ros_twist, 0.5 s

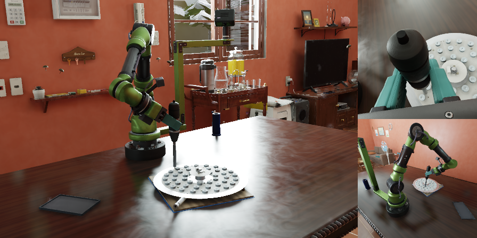R 317 -85 960, 8 80 -59, 98 -16 -8, 36. Camera 1256 -786 1228, -77 60 -21, 62 79 -3

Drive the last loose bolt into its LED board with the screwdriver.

twist: {linear: {x: -0.024, y: 0.018, z: -0.011}, angular: {x: -0.06, y: -0.13, z: 0.10}}
gripper: {position: 0.027}
